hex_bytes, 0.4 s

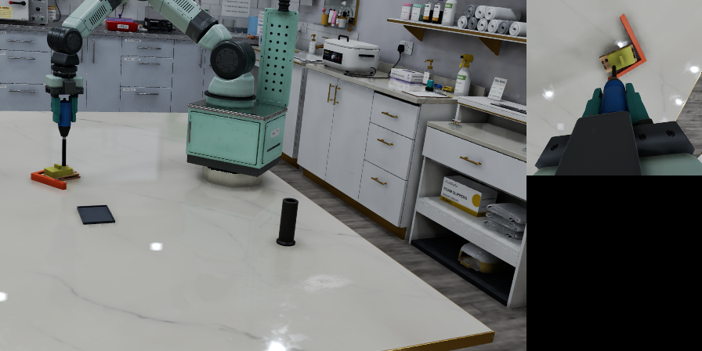R -543 418 1781, 0 100 0, -79 0 -61, 37. Camera 598, 3 29 96, 100 -10 0

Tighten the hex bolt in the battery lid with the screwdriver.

8258977B68E07DA801B52
